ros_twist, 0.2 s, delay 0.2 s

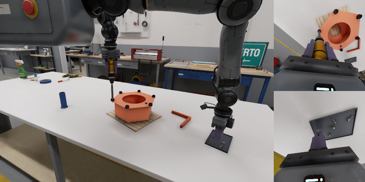R 184 -677 801, -3 -5 -100, 85 -52 0, 3. L 299 -107 1059, 0 0 -100, 47 -88 0, 35. Base. Camera -433 -428 1221, 92 21 -33, 23 -97 2

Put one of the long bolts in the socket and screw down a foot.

right_twist: {linear: {x: 0.000, y: 0.000, z: 0.000}, angular: {x: 0.00, y: 0.00, z: 0.00}}
right_gripper: {position: 0.000}
left_twist: {linear: {x: -0.006, y: -0.006, z: 0.002}, angular: {x: 0.00, y: 0.00, z: 0.00}}
left_gripper: {position: 0.000}
cmd_vel: {linear: {x: 0.000, y: 0.000}, angular: {z: 0.00}}
